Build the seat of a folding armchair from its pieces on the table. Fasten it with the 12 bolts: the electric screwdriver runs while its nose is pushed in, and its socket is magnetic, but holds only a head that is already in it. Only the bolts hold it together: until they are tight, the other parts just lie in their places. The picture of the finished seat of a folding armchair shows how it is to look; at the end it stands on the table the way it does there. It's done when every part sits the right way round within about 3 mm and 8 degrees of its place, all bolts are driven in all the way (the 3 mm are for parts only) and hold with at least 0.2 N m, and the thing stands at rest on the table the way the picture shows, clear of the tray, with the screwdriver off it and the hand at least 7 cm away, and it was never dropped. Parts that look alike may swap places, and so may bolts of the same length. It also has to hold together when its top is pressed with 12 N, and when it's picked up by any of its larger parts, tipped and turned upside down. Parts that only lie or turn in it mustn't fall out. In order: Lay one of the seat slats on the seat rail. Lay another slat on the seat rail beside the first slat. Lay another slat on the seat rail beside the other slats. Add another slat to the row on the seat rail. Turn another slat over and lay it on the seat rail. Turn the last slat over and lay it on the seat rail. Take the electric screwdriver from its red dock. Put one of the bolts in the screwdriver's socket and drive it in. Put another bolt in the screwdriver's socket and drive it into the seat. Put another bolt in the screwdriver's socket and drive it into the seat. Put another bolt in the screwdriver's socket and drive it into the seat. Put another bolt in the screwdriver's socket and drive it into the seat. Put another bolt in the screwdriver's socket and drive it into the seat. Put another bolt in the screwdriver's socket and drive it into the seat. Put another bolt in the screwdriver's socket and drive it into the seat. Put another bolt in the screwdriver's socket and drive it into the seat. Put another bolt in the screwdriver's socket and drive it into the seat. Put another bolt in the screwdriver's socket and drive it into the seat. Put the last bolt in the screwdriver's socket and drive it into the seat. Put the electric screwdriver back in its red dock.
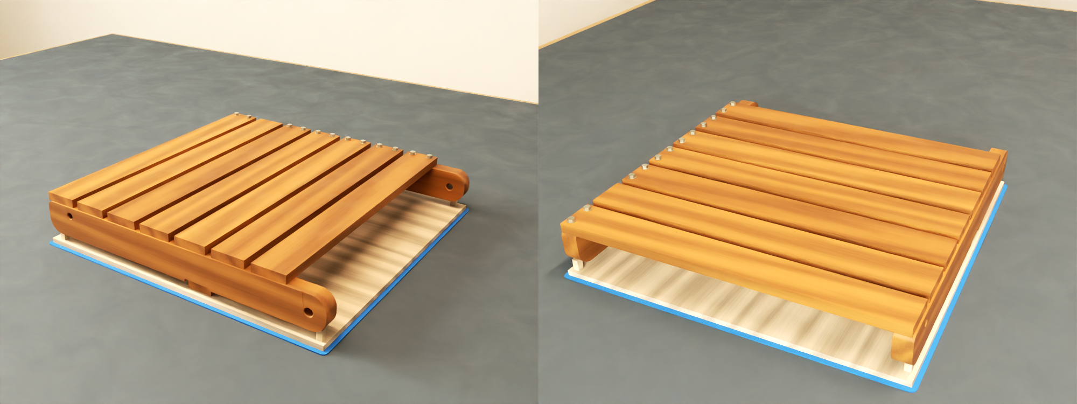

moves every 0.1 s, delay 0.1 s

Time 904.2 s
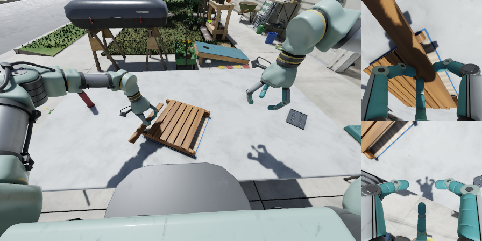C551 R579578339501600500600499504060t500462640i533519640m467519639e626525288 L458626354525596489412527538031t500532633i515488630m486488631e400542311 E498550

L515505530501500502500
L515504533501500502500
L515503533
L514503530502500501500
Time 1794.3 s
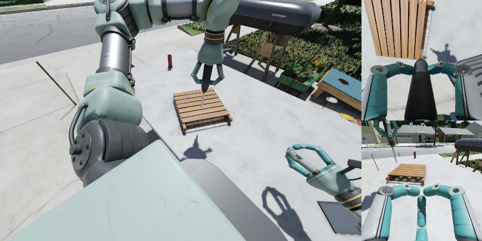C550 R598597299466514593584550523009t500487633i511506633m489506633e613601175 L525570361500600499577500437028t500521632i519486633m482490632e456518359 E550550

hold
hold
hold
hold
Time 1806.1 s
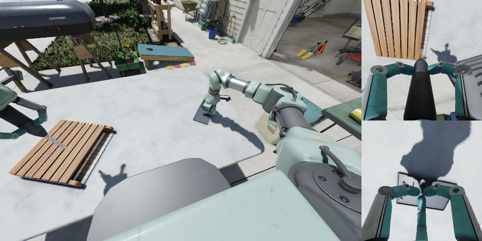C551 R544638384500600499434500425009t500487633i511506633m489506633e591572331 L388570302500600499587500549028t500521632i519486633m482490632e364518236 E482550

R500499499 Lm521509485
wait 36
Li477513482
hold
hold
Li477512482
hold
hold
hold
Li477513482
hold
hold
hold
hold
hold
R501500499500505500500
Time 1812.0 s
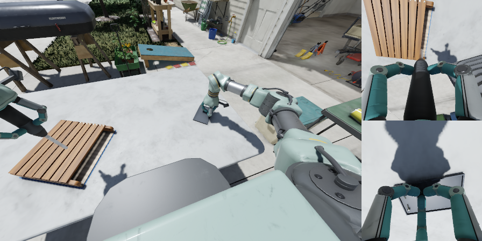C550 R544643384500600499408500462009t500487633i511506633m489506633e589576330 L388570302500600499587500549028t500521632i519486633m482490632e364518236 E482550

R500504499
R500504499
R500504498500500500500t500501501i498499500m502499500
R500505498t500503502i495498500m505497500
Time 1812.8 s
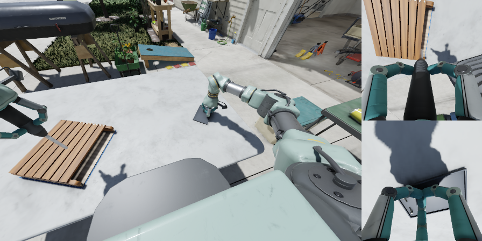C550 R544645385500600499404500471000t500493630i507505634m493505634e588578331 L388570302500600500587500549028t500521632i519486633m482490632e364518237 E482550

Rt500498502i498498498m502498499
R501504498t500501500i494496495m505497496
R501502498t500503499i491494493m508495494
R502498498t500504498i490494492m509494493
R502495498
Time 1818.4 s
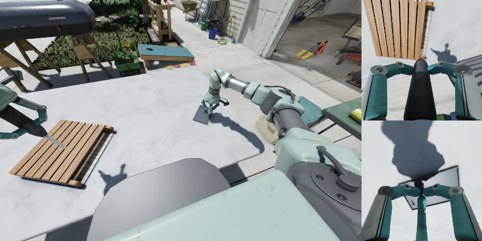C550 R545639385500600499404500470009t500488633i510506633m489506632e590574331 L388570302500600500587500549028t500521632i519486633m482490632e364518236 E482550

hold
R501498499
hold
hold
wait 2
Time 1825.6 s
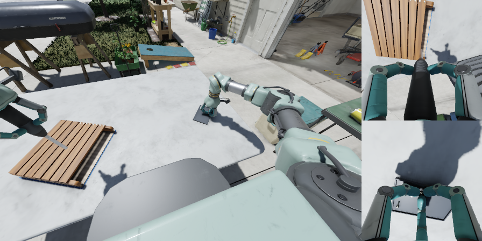C550 R546645384500600499440499420010t500487633i511506633m489506632e590574330 L388570302500600499587500549028t500521632i519486633m482490632e364518236 E482550

Rt500505500i496497500m504498500
hold
Rt500505500i496497500m504498500
Rt500499500i499500500m504498501
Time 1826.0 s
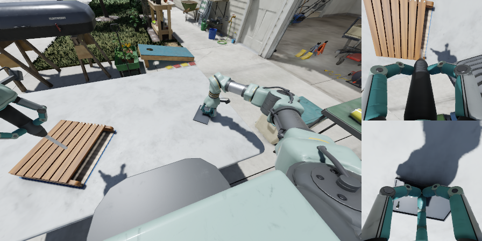C550 R546645384500600499439499420003t500490633i509505633m492505632e590574330 L388570302500600500587500549028t500521632i519486633m482490632e364518236 E482550

Rt500499500m503498501
R501500499t500502499i497499498m501499499
R501500498t500505497i494497496m503498497
R500500496t500506496i493496495m504498496
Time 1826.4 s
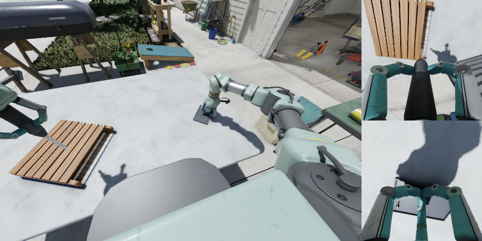C550 R546645384500600499439499420001t500490633i508504633m495503632e590574331 L388570302500600500587500549028t500521632i519486633m482490632e364518237 E482550

R498499493t500504498i495497497m503498498
R498498491t500505497i494497496m504498497
R498498491t500503498i496497497m503498498
Rt500501499i499499499m501499499
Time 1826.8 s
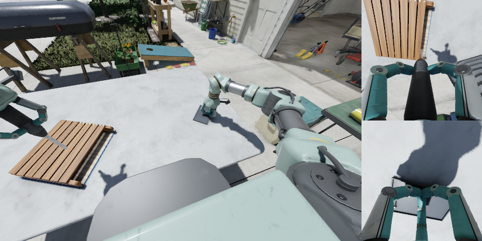C550 R545645382500600499439499420000t500492633i507504633m494503631e591574330 L388570302500600499587500549028t500521632i519486633m482490632e364518236 E482550

Rt500499500i501500500m499500500
Rt500497500i502501500m498501500
Rt500497500i503502500m497502500
Rm497502501
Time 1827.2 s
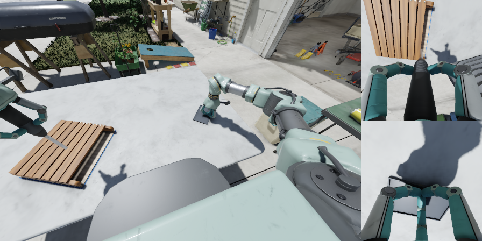C550 R545645381500600499439499420002t500490633i508504633m493504632e592574330 L388570302500600499587500549028t500521632i519486633m482490632e364518236 E482550

Rm497502501
Lm521507486
Rt500498500i502501500m497502501
R501498499
R501497499t500498500
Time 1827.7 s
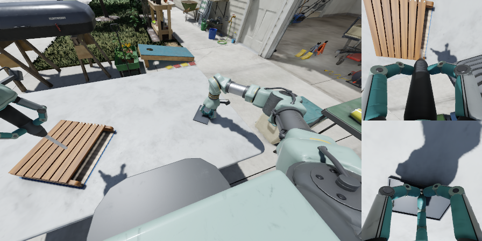C550 R545645381500600499439499420009t500488633i511506633m489506633e592574330 L388570302500600500587500549028t500521632i519486633m482490632e364518236 E482550

R501494499
R499492500
R496489500
R492487500t500501499i499499499m502499499
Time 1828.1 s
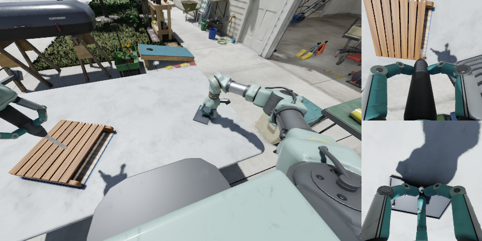C550 R545643381500600499439499420012t500486633i512507633m488507633e592574330 L388570302500600499587500549028t500521632i519486633m482490632e364518236 E482550

R490486500t500501500i499500500m501499500
R490488499
R494492498
hold
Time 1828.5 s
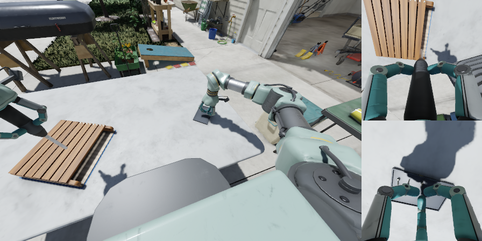C550 R542639381500600499439499420010t500487633i511507633m489506633e590572331 L388570302500600499587500549028t500521632i519486633m482490632e364518236 E482550

R501498499
hold
hold
hold
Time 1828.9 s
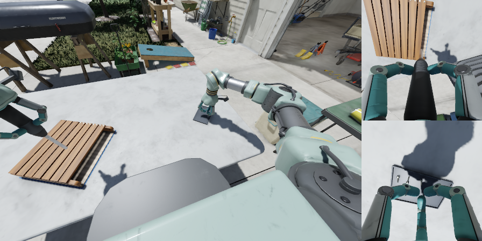C550 R541638381500600499439499420010t500487633i511507633m489506633e590571331 L388570302500600499587500549028t500521632i519486633m482490632e364518236 E482550

hold
hold
hold
hold
hold
hold
hold
hold
hold
hold
hold
hold
hold
hold
hold
hold
hold
hold
Li477511482
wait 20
Lt501488492
Lt501488492
hold
Li477512482
hold
hold
hold
hold
R501501499
R501505498501499500500
R501509497
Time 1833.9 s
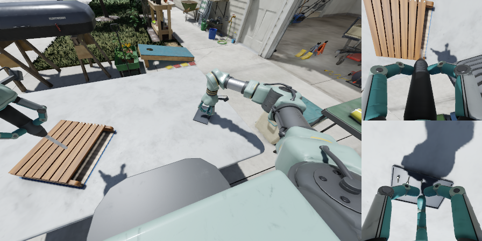C550 R541639381500600499439499420010t500487633i511507633m489506633e590571331 L388570302500600500587500549028t500521632i519486633m482490632e364518236 E482550

R501510497
R501510498
R500509499500499500500
R500507499
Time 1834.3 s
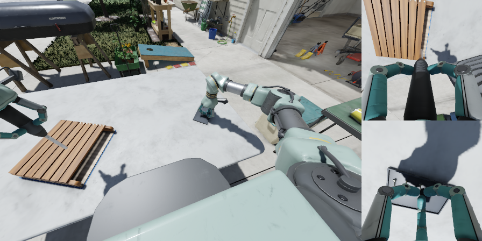C550 R541642381501600499440500420010t500487633i511507633m489506633e590574331 L388570302500600500587500549028t500521632i519486633m482490632e364518236 E482550

R500504499
R500503499
R500502500
R501502500t500505500i496497500m505497500
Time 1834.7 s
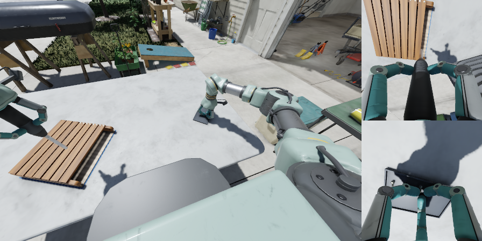C550 R541645381501600499441500419010t500487633i511507633m489506633e589575331 L388570302500600499587500549028t500521632i519486633m482490632e364518236 E482550

R501502499
Rt500505500i495497500m505497500
Rt500505500i495498500m504498500
Rt500501499i499499499m502499499
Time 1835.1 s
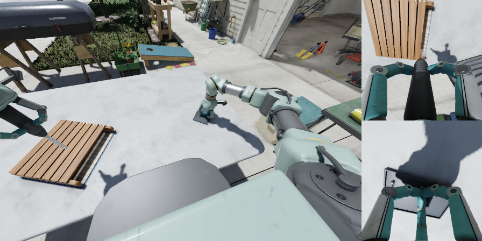C550 R541646381500600500441500419000t500492633i507504633m493504633e589575331 L389570302500600500587500549028t500521632i519486633m482490632e364518237 E482550

R501502499t500503497i496498496m504498496
R501501499i496497496m505497496
R501497499
R501495499i495497497
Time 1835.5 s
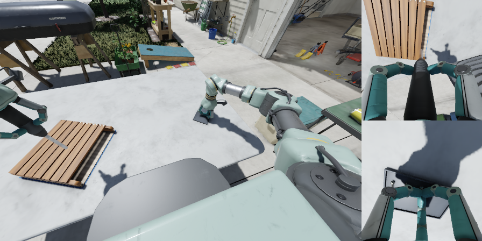C550 R541646381501600499441500419000t500492632i507504632m493504632e589575331 L388570302500600500587500549028t500521632i519486633m482490632e364518237 E482550

R501493498
R501491498
R501488498t500504498
R500486499
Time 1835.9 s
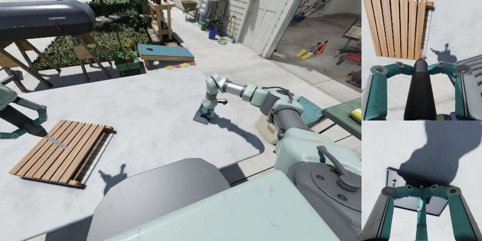C550 R541643381501600499441500419000t500492633i507504633m493504633e590574331 L388570302500600499587500549028t500521632i519486633m482490632e364518236 E482550

R501485500
R501487500
hold
hold
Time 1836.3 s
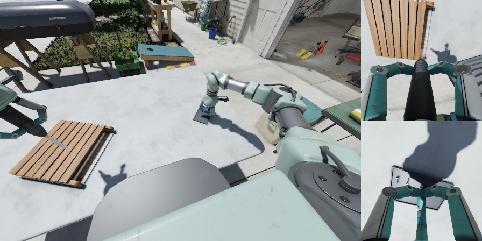C550 R542639381501600499441500419000t500492633i507504633m493504633e590572331 L388570302500600500587500549028t500521632i519486633m482490632e364518236 E482550

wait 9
Lt501488493
Lt501488493
hold
hold
Li477511482
hold
hold
hold
Lt501488493
Lt501488493
Lt501488493
Lt501488493m520507486
Lt501488493
Lt501488493
Lt501488493
hold
hold
hold
hold
hold
Lt501488493
Lt501488493
Lt501488493
Lt501488493
Lt501488493
Lt501488493
Lt501488493
Lt501488493
Lt501488493
Lt501488493
Lt501488493
Lt501488493
Lt501488493
R500496499 L503498500t501488493
R500490499 L508498504500500498500t501488493
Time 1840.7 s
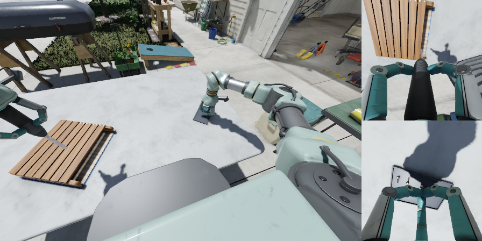C550 R542639381501600499441500419000t500492633i507504633m493504633e590571331 L389570302500600499587500549028t500521632i519486633m482490632e364518236 E482550

R498484498500497502500 L517498510500500496500t501488493
R493482494500490505500 L528499518500500493500t501488493i477512482
R487484491501481509500 L538501525500500491500t501488493
R482488489502474512500 L544503531500500489500t501488493
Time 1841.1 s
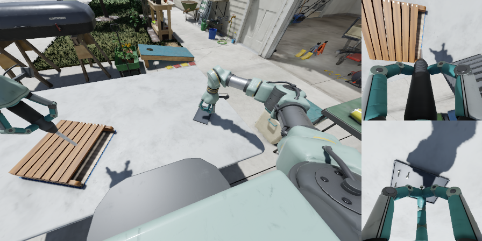C550 R540634380497600499448498415000t500492633i507504633m493504633e592569331 L396570307507600499587494549028t500521632i519485633m482490632e366518241 E482550

R479492488504470513500m506497496 L547503533500500488500
R477494486506468514500 L548503533500501488500
R477494486507468514500 L548502533500501488500
R478494486508468515500 L548501532500500488500
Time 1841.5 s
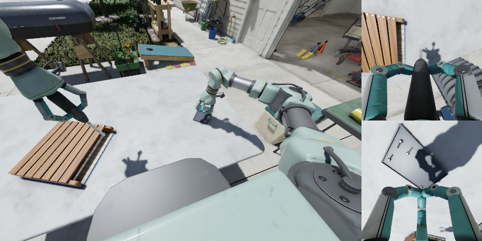C551 R531631375480598500485497401000t500492633i507504633m494504633e595570329 L414572320521598498586482548028t500521632i519485633m482489632e370520256 E482550

R478494487510469515500 L547501532500500488500
R478494487512470514500 L547502532500500488500
R478494487513470514500 L547503532500500488500t501488493
R477494487514471514500 L546502532500500487500t501488493
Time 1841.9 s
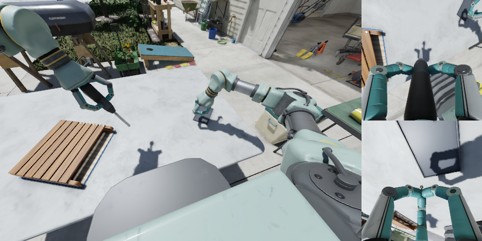C551 R522629371462592501526512404000t500492633i507504633m494504633e599573326 L432574333536593497582470548028t500521632i519485633m482489632e378524270 E482550

R476494487515472514500 L543502529501500488500
R476494486517472514500 L536504523501500491500
R477494486519473514500 L527505514500500494500
R477495486520474514500 L515506506i478511482
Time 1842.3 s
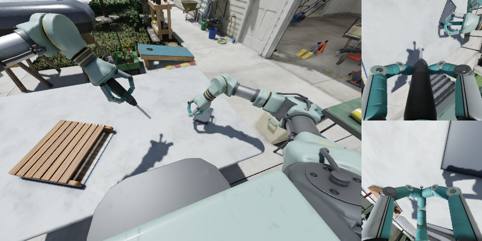C551 R513628367445583501554537425000t500492633i507504633m494504633e600576323 L448576344549587497577459548028t500521632i519485633m482489632e386530282 E482550

R476494485521475514500 L507504500
R476494485522476514500 L501502498501500499500
R476493486523477514500
R476494487524478514500 L499498498
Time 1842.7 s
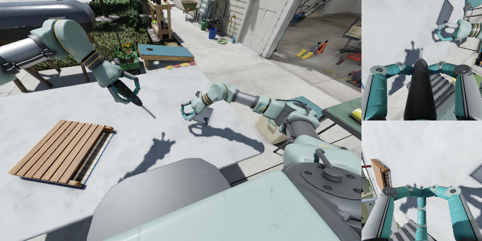C551 R504626362430571502565565459000t500492633i507504633m494504633e602581320 L451578345550586497576457548028t500521632i519485633m482489632e388533285 E482550

R475495488526479514500
R476496488527480514500
R476496487527481514500
R476495487528483514500
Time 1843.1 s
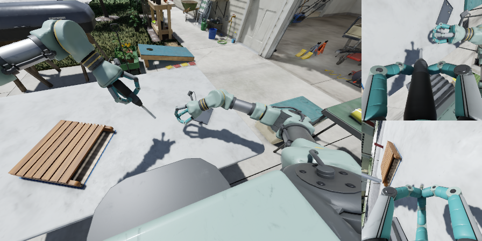C551 R494624358417556502556583502000t500492633i507504633m494504633e601587318 L451578345551586497576457548028t500521632i519485633m482489632e388533284 E482550

R475495487529485514500
R475496486530486514500
R475497485531487513500
R476497486531488513500 Lt501488492
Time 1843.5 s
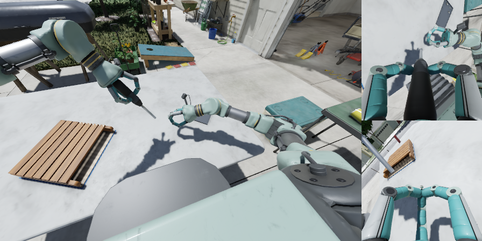C551 R484622354408539503536582544000t500492633i507504633m494504633e598595315 L451578345551586497576457548028t500521632i519485633m482489632e388533284 E482550

R477496486531490514500 Lt501488492
R478496487530492513500
R480496487528494512500 Lt501488493i477512482
R485496491521496509500 Lt501488493
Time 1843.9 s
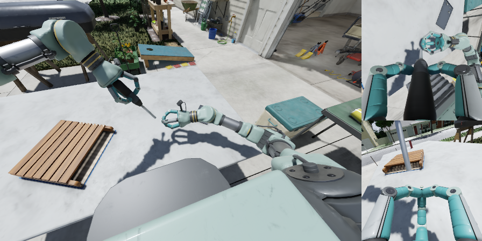C551 R476621350403523503518566573000t500492633i507504633m494504633e593606310 L451578345551586497576457548028t500521632i519485633m482489632e388533284 E482550

R491498494513498506500 Lt501488492i478512482
R496498497
R499499497503500501500
R500498499501500500500
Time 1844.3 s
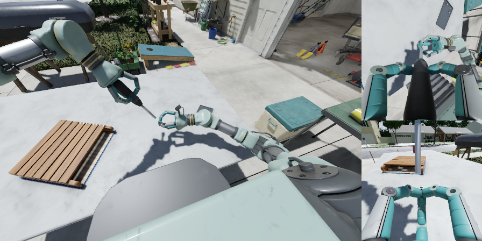C551 R472620347401514503510551586000t500492633i507504633m494504633e589613306 L451578345551586497576457548028t500521632i519485633m482489632e388533285 E482550

R500498499 Lt501488492
Lt501488492
Lt501488492
Lt501488492
Lt501488492
Lt501488492
Lt501488492
Lt501488492
Lt501488492
Lt501488492
Lt501488492
Lt501488492
Lt501488492
Lt501488492
Lt501488492
Lt501488492
Lt501488492
Lt501488492
Lt501488492
Lt501488492
Lt501488492
Lt501488492
Lt501488492
Lt501488492
Lt501488492
Lt501488492
Lt501488492
Lt501488492
Lt501488492
Lt501488492
Lt501488492
Lt501488492
Lt501488492
Lt501488492
Lt501488492
Lt501488492
Lt501488492
Lt501488492
Lt501488492
Lt501488492
Lt501488492
Lt501488492
Lt501488492
Lt501488492
Lt501488492
Lt501488492
Lt501488492m519508486
Lt501488492
Lt501488493i477512482
Lt501488493
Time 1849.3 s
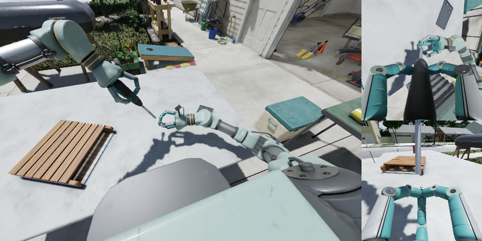C551 R472620347401514503510550586000t500492633i507504633m494504633e589613306 L451578345551586497576457548028t500521632i519485633m482489632e388533285 E482550

Lt501488493
Lt501488493
Lt501488493
Lt501488493
Lt501488492
Lt501488492
Lt501488493
Lt501488493
Lt501488493
Lt501488493
Lt501488493
Lt501488493
Lt501488493
Lt501488493
R504498499 Lt501488493
R511497499 Lt501488493
R520499503498500495500 Lt501488493
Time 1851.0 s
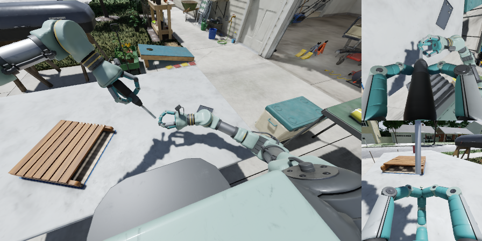C551 R472620347401514503509550586000t500492633i507504633m494504633e589613306 L451578345551586497576457548028t500521632i519485633m482489632e388533285 E482550

R528503510495501487500 Lt501488492
R534506517493501480500 Lt501488492
R537507519491502476500 Lt501488493
R538508519491503474500 Lt501488493
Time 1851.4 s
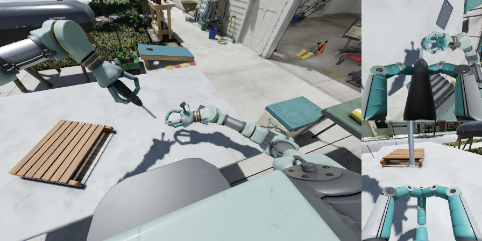C551 R482621351404528503517553583000t500492633i507504633m494504633e596604309 L451578345551586497576457548028t500521632i519485633m482489632e388533285 E482550

R538508520491505474500 Lt501488493
R538508521492505474500 Lt501488493
R537507522492506475500 Lt501488493
R538506523493506475500 Lt501488493
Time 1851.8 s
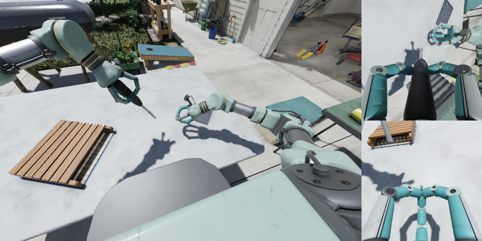C551 R497626359419558502539552575000t500492633i507504633m494504633e602588316 L451578345551586497576457548028t500521632i519485633m482489632e388533285 E482550

R538507522493507474500 Lt501488493
R538507521493507474500 Lt501488493
R538508520494508474500 Lt501488493
R538508520495508474500 Lt501488493
